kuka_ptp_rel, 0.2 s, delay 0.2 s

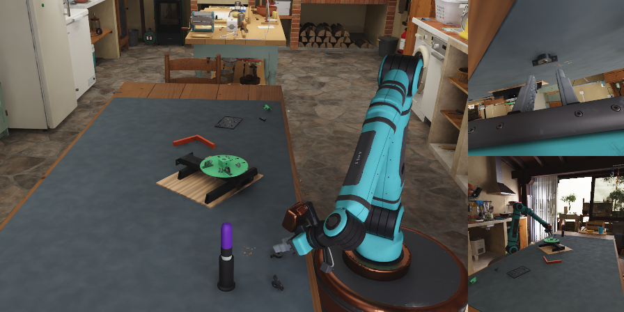R joints -65 8 118 -55 77 126, 458 436 42, 66 -47 -59, 59 81 1, 33. Base. Camera 525 1553 846, 6 -90 -43, -100 -7 1

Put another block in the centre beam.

PTP_REL {A1 0.02, A2 0.06, A3 -0.01, A4 -0.01, A5 -0.03, A6 0.02}
